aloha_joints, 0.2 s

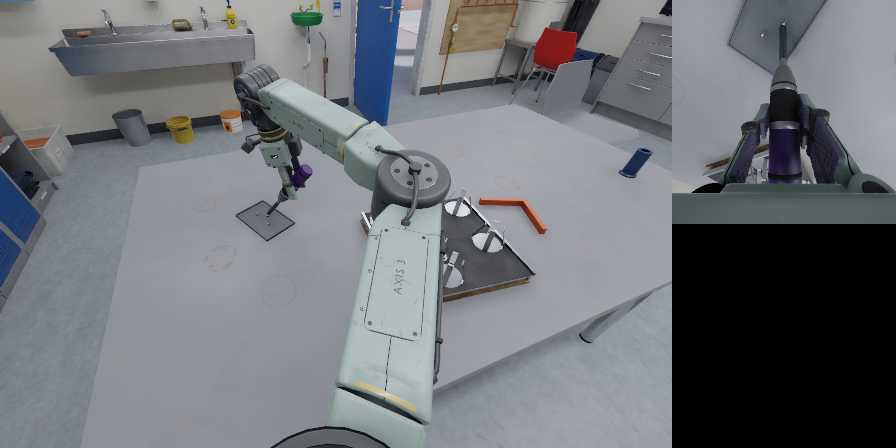R joints 25 102 -85 70 -90 102 -35, 851 74 122, 8 -17 -98, 98 -18 11, 32. Torso joints 569. Base. Camera 240 -4 546, 74 -3 -67, -4 -100 0
[0.434, 1.781, -1.492, 1.217, -1.578, 1.781, -0.612, 0.27, 0.569, 0.000, 0.000, 0.000]

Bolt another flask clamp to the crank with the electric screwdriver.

[0.558, 1.744, -1.443, 1.390, -1.566, 1.707, -0.420, 0.17, 0.569, 0.000, 0.000, 0.000]
